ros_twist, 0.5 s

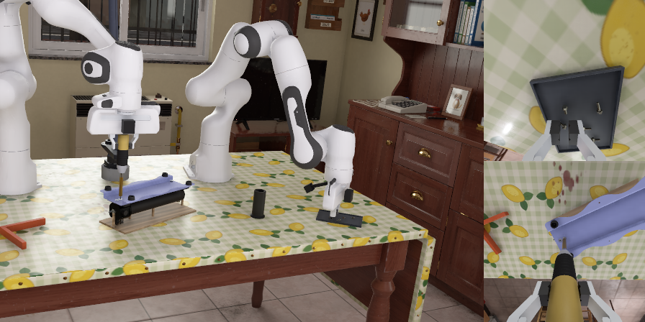R 454 -106 249, -1 -1 -100, -1 100 -1, 31. L 561 582 30, 3 2 -100, -65 76 0, 10. Camera 2086 -572 699, -85 45 -27, 44 89 9

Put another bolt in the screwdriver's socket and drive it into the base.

right_twist: {linear: {x: 0.000, y: 0.001, z: -0.019}, angular: {x: 0.00, y: 0.00, z: 0.00}}
right_gripper: {position: 0.000}
left_twist: {linear: {x: 0.000, y: 0.000, z: 0.000}, angular: {x: 0.00, y: 0.00, z: 0.00}}
left_gripper: {position: 0.010}
